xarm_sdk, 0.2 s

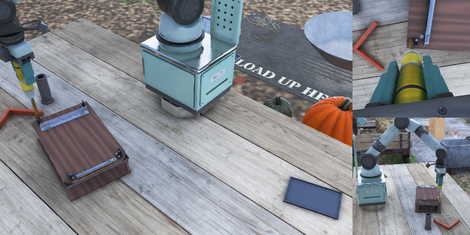R 462 -229 246, -1 0 -100, -1 100 0, 36. Camera 835 708 871, -56 -51 -66, -67 75 -1
arm.set_servo_cartesian([461.6, -229.1, 246.3, 179.9, -0.7, -179.6])
arm.set_gripper_position(324)

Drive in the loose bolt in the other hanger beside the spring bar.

arm.set_servo_cartesian([461.5, -229.1, 246.8, 179.9, -0.7, -179.6])
arm.set_gripper_position(12)
